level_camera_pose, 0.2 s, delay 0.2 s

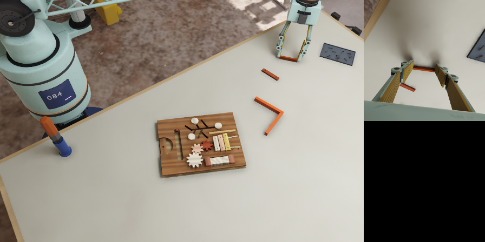R 484 1073 1079, -7 97 -24, 96 -1 -29, 79. Base. Camera 1103, -1 83 55, 100 1 0
R621768520493597476596499471079 B500500500

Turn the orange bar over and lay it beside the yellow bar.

R621767520493597476596499471068
